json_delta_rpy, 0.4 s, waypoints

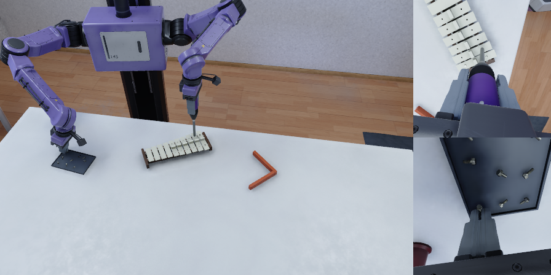R 530 -236 25, -10 -32 -94, 95 -31 0, 2. L 480 299 192, -1 -1 -100, -96 26 0, 37. Base. Camera 1466 341 1040, -70 1 -72, 2 100 -1

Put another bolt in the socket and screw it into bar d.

{"right": {"position": {"x": 3.4, "y": 83.0, "z": 21.6}, "rotation": {"roll": 13.4, "pitch": -0.6, "yaw": 3.0}, "grip": 0.00}, "left": {"position": {"x": -0.4, "y": 0.6, "z": -1.8}, "rotation": {"roll": 0.0, "pitch": -0.1, "yaw": 0.0}, "grip": 0.31}}
